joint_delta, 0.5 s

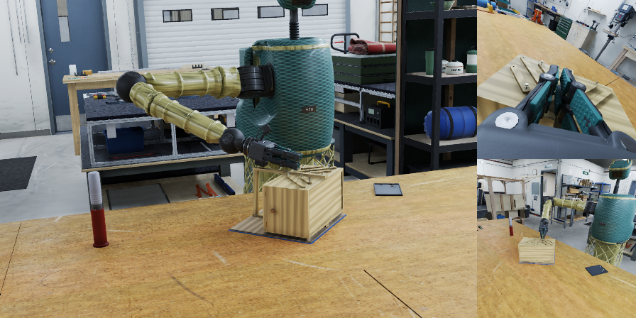R joints 108 75 52 119 -121 8 -159, 734 -267 199, 66 71 -23, 74 -67 5, 6. Torso joints 603. Base. Camera 2424 -895 626, -94 25 -22, 26 96 -5

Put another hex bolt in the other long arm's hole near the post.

R488499510499507501491494 B500500500
